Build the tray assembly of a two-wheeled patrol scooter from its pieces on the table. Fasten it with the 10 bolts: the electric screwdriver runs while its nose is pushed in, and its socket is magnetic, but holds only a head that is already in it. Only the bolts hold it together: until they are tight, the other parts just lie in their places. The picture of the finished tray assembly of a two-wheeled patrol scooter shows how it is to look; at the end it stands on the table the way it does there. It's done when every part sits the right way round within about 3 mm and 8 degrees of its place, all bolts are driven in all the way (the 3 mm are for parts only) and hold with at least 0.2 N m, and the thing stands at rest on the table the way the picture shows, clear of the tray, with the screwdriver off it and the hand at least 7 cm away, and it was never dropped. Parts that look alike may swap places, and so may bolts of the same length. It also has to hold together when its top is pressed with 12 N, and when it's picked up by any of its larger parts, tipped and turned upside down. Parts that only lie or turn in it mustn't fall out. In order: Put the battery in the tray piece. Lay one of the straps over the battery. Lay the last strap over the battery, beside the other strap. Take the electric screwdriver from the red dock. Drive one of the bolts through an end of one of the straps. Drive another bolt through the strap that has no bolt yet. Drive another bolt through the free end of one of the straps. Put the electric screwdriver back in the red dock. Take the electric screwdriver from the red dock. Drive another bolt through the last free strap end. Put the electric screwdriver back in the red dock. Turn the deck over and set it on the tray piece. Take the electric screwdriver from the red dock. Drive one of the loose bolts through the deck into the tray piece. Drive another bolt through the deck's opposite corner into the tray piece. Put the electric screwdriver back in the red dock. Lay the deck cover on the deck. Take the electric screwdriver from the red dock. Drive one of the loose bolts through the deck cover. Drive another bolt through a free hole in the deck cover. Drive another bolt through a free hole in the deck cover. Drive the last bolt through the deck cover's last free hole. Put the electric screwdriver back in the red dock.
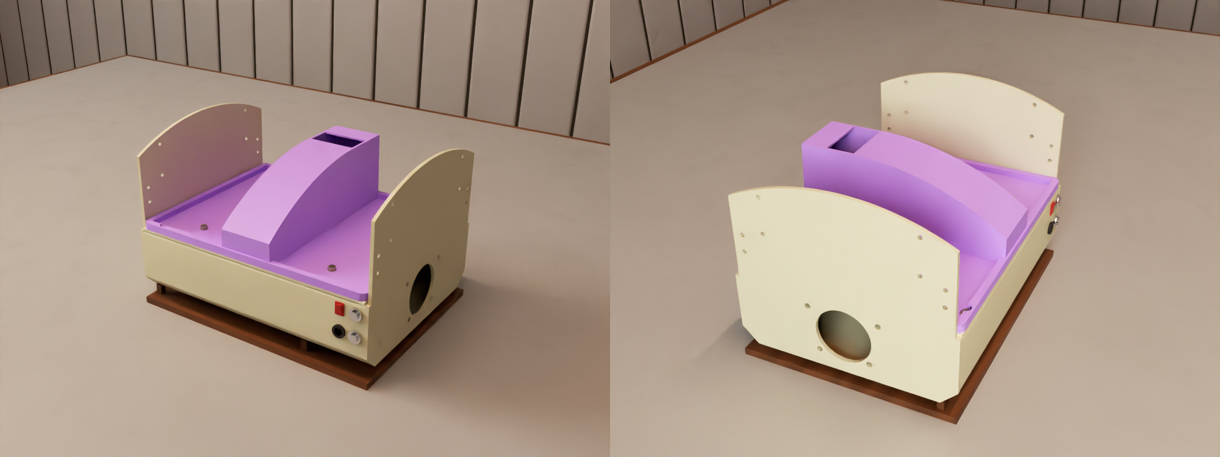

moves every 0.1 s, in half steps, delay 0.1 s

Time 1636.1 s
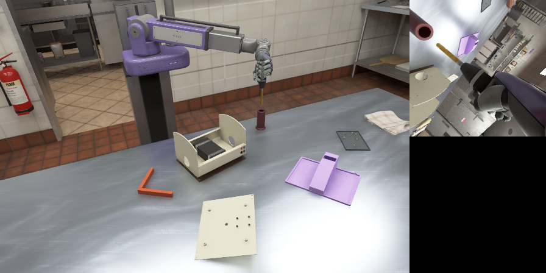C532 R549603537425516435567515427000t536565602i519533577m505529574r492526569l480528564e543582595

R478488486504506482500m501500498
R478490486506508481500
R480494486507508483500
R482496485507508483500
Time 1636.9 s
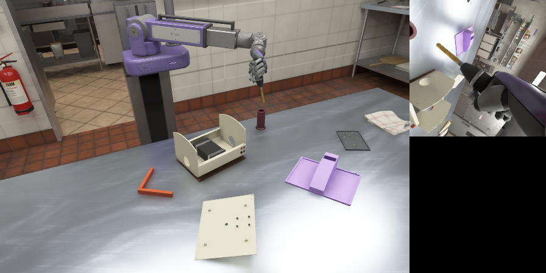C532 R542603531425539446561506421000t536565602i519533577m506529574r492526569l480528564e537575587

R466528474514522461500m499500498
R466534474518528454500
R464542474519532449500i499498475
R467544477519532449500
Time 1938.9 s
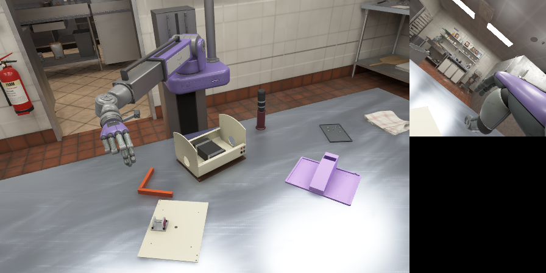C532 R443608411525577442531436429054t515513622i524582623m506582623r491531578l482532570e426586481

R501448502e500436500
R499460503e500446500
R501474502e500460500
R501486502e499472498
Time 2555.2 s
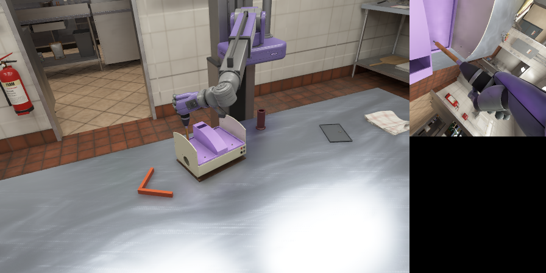C532 R470614503455519587416523451000t536565602i519531575m505529574r492526568l481529564e521590497

R501506502
R501504502
R501504502
hold
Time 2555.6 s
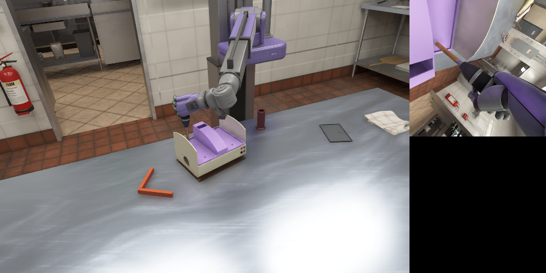C532 R470615503455519587416523451000t536565602i519531575m505529574r492526568l481529564e521591497

R501496502m500500498
hold
hold
Rr499502488
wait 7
R501498502
R501500502l504500498
R501502504
R499502504
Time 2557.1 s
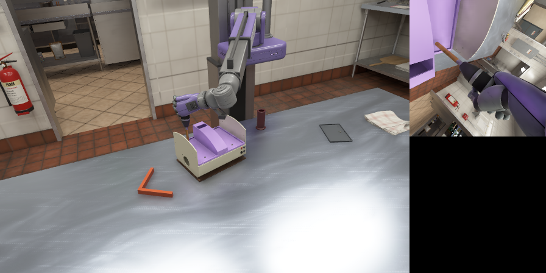C532 R471615503455519587416523451000t536565602i519531575m505529574r492526568l481529564e521591497

R499504503499500498500l504501498
hold
R501504502
Rt498506497r500501488
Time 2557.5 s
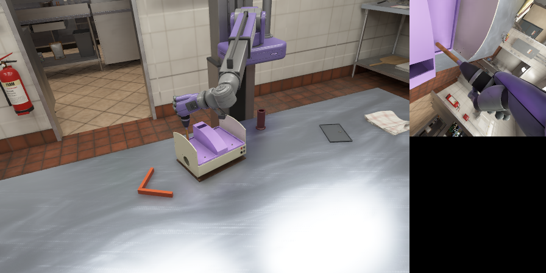C532 R470616504455520587416523451000t536565602i519531575m505529574r492526568l481528564e521591498

hold
R500502500
Rl504502498
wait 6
R501504502
hold
hold
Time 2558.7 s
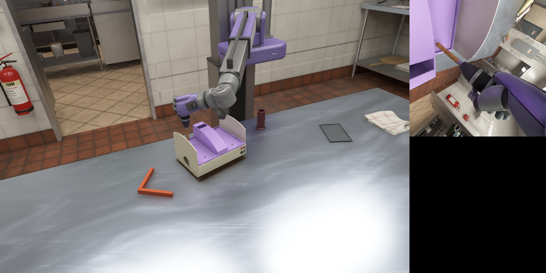C532 R470616504455521587416523451000t536565602i519531575m505529574r492526568l481529564e520591498

hold
R500504500
Ri500500481
hold
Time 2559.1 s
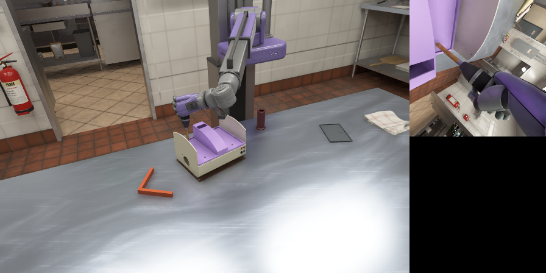C532 R470616504455521587416523451000t536565602i519531575m505529574r492526568l481529564e520591498

R501504502
hold
hold
R500504500i501500481
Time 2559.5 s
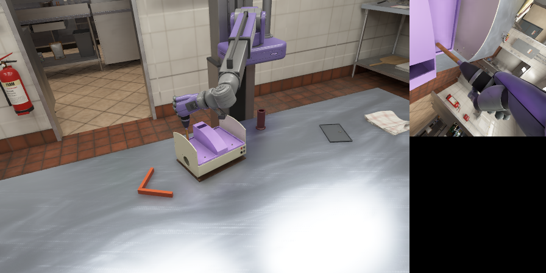C532 R470616504455521587416523451000t536565602i519531575m505529574r492526568l481529564e520591498

Rr499502488
hold
hold
R501504502t497506496l504501498
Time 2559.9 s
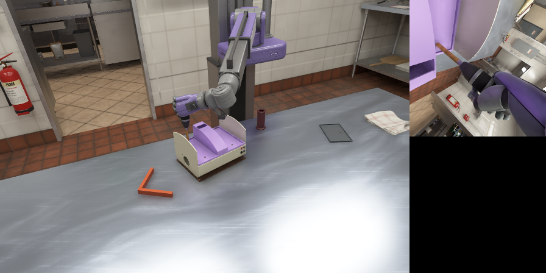C532 R470616504455521587416523451000t536565602i519531575m505529574r492526568l481529565e520591498

hold
hold
R500504500
hold
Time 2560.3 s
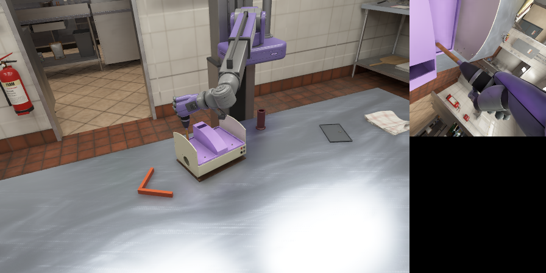C532 R470616504455521587416523451000t536566601i519531575m505529574r492526568l481529565e520591498

Rr499501488
hold
Rm501500498
hold
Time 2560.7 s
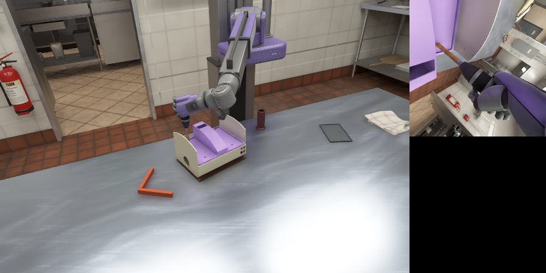C532 R470617504455521587416523451000t536566601i519531575m506529574r491526568l481529565e520592498

hold
Rt498505497
hold
R503504501m500500498
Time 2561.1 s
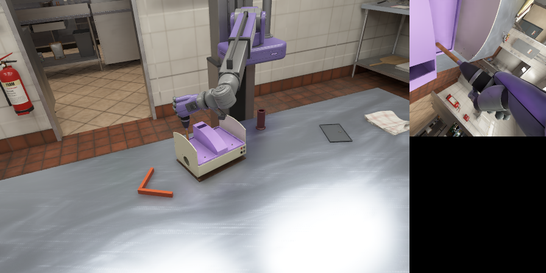C532 R470617504455521587416523451000t536565601i519531575m506529574r491526568l481529565e520592498

hold
hold
R500504500r500501488
hold
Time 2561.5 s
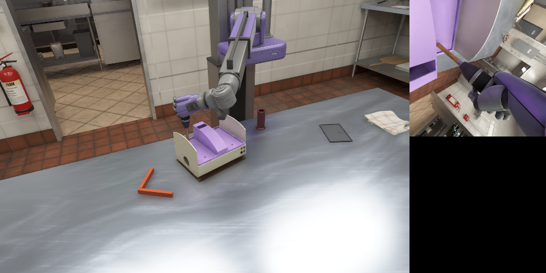C532 R470617504455521587416523451000t536565601i519531575m506529574r492526568l481529565e520592498

Rm499500498
R501504502
hold
R501506502
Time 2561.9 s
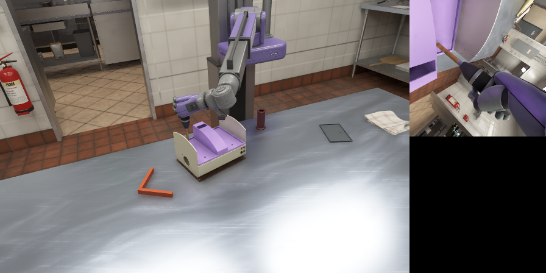C532 R470617504455521587416523451000t536565602i519531575m505529574r492526568l481529565e521592498

hold
R500504500
Rm501500498
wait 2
R501506502
hold
R501504502
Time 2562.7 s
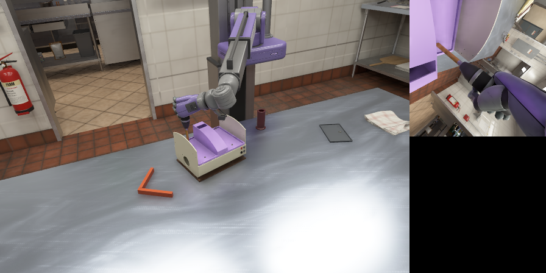C532 R470617504455521587416523451000t536565602i519531575m506529574r492526568l481529565e520592498

Rt498506497
hold
hold
hold
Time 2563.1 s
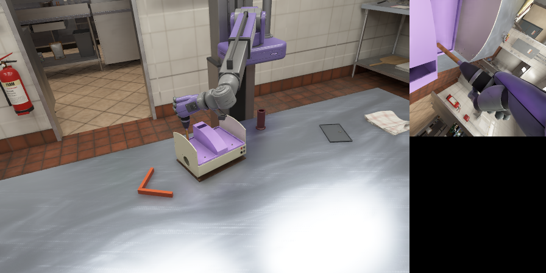C532 R470617504455521587416523451000t536565602i519531575m506529574r492526568l481529565e520592498

R500504500i502500481
hold
Rm500500498
Ri501500481
hold
Rr499501488
R502500499
R502496499
R501490502
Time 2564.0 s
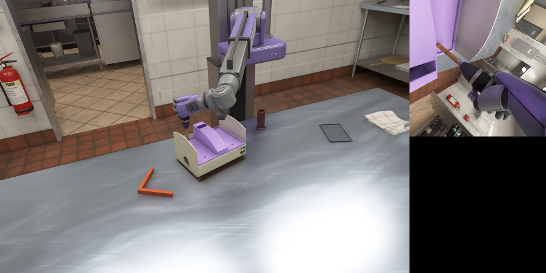C532 R470617504455521587416523451000t536565602i519531575m506529574r492526568l481529565e520592498

R501484502
R501472502
R503464501t498506496
R501470502i500500481
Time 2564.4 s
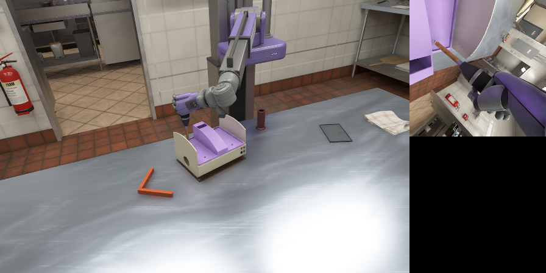C532 R470613503455520587416523451000t537565602i519531575m506529574r492526568l481529565e521590498

R501478502
hold
hold
hold
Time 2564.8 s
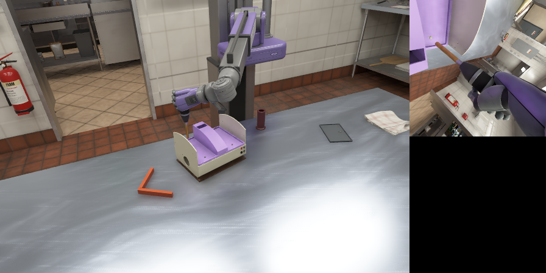C532 R470610504455519587416523452000t537565601i519531575m505529574r492526568l481529564e521586498

Rl504501497
hold
Rm499500498
hold
hold
hold
hold
Rm501500498
Rt497506497
hold
hold
Ri501500481
hold
hold
Rl504501498
hold
Rr500502488
hold
hold
hold
hold
hold
Rm500499497
hold
hold
hold
hold
Rt498506496m500500498r499501488
hold
hold
hold
hold
Rl504502498
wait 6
Rm500501498
Rl504501497
hold
hold
hold
hold
Rm500500498
hold
hold
hold
Rm500499497
hold
hold
hold
Rm500500498
hold
hold
hold
hold
Rl504500498
hold
hold
hold
Rl504501498
hold
hold
hold
Rl504502498
hold
hold
R501496502
R501488502t497506497
R501480502
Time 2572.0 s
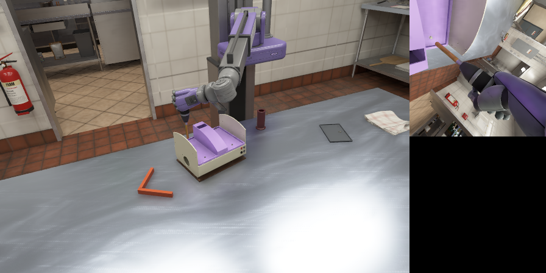C532 R470610503455519587416523452000t536565602i519531575m505529574r492526568l481529565e521586498

R503466501499498498500
R506454500499496498500
R512444498503492497500
R520442497505488496500
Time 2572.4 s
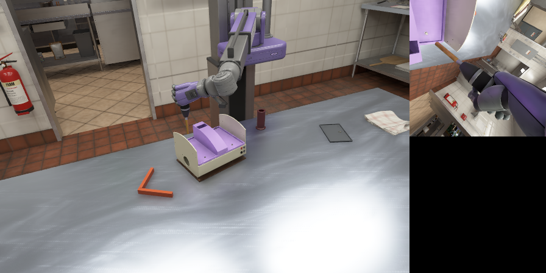C532 R472602503453519586417525449000t536565602i519531575m505529574r492526568l481529565e522579498

R532448493508482493500
R539458491512478492500
R546468486514474491500
R551478483513472489500
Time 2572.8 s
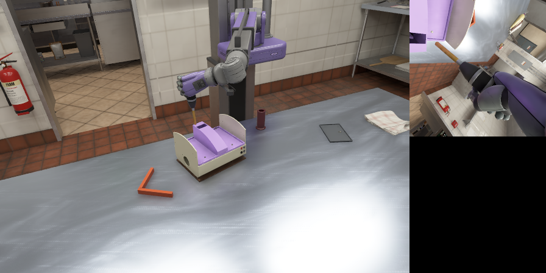C532 R478593501442515580427533440000t536565602i519531575m505529574r492526568l481529565e531571501

R559486480515468489500i500500481
R562490479517466488500t498506496
R574490475520462485500
R586492473521458482500
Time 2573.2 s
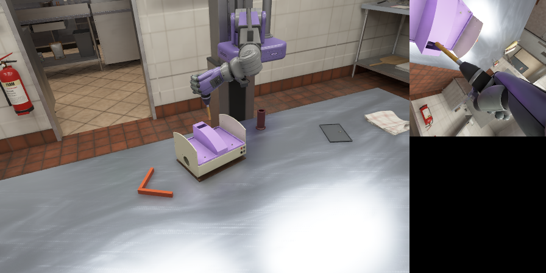C532 R489591496428511568443545431000t536565602i519531575m505529574r492526568l481529565e540569504

R598498471523454482500l504501497
R604506469523454482500
R606518470523454482500
R603528473521456482500m501500499
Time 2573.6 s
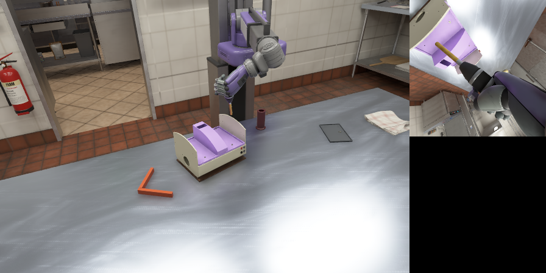C532 R510592488409511541475564427000t536565601i519531575m505529574r492526568l481529564e560566510

R602540476520460485500
R602546478520462485500
R600548479520462483500
R599546479520464483500i501500481m500500498
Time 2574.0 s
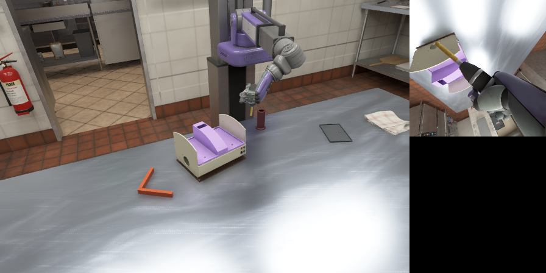C532 R531601482403516517501575434000t536565601i519531575m506529574r492526568l481529564e575569513

R601546480520464483500
R602546484518466485500
R604546488518466485500
R602548491518466485500
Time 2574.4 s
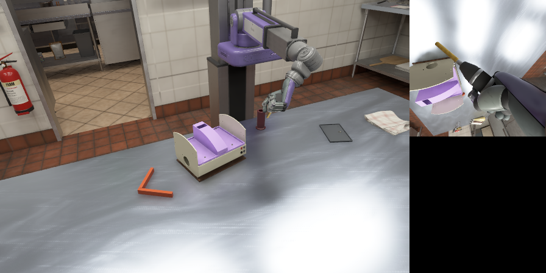C532 R552611477403524495522582448000t536565601i519531575m506529574r492526568l481529564e588573514

R601546493518466483500m499500498
R604546494518466483500
R602544495518468485500
R601544498518470485500
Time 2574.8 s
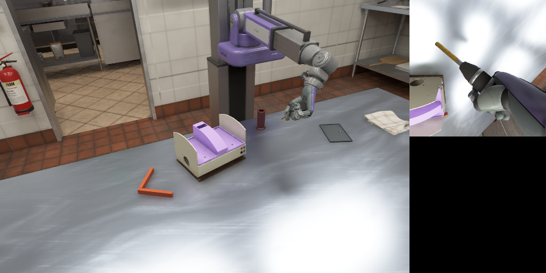C532 R570620475408532479538585463000t536566601i519531575m505529574r492526568l481529564e597576516

R601544499518470485500
R602544503518468485500
R601542506518468485500
R602540508518468485500l504501498
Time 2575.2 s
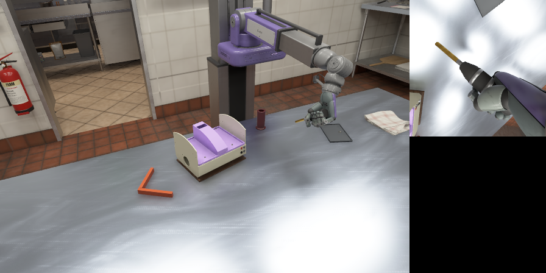C532 R594630474418544463552584485000t536566601i519531575m505529574r492526568l481529564e612581516

R604540509518470485500m501500498
R605538511518470485500
R604538513516470486500
R602536514517470488500r500502488
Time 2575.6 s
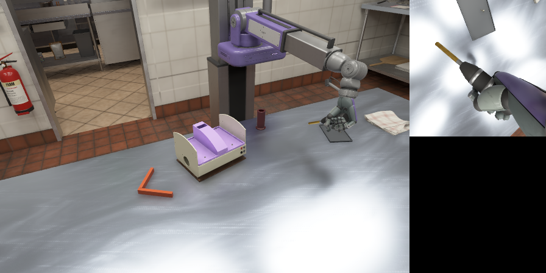C532 R613638475429553453559581504000t536566601i519531575m506529574r492526568l481529565e621584516

R601536516519470487500
R599536519519470487500
R600536521518470485500
R601534523518470485500
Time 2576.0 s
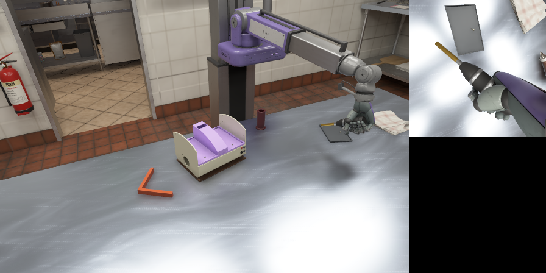C532 R637647478446565446561574528000t536566601i519531575m506529574r492526568l481529564e636589516

R601532525519470487500m500500498
R600532527519470487500r499502488
R594532527517472488500
R583528527515476489500
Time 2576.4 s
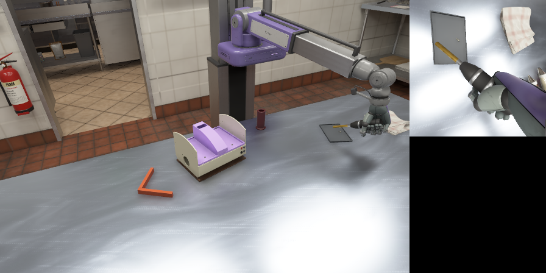C532 R657654483463574444558565548000t536566601i519531575m506529574r492526568l481529564e649594515

R562520521512480492500
R541510516510486492500
R520504508
hold
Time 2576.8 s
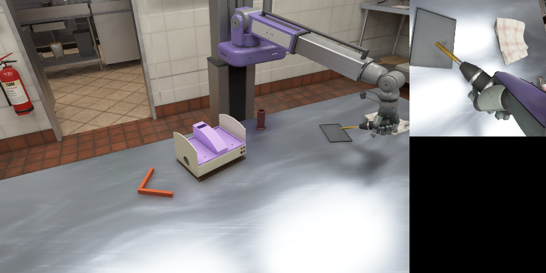C532 R668658486472579445556560558000t536566601i519531575m506529574r492526568l481529564e655596515

Ri501500480m499500498
R498496501502500499500
hold
R498494501503500501500m500500498
hold
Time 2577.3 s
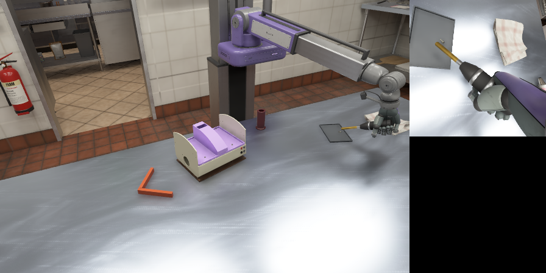C532 R668658486472579446556559558000t536565601i519531575m505529574r492526568l481529564e655596514

Rr499501488
hold
Rm501500498 B500505500
B500512500
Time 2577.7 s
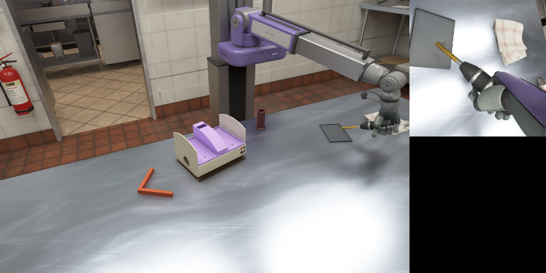C532 R668658486472579446556559558000t536565601i519531575m505529574r492526568l481529564e656596515

B501514500
hold
hold
hold
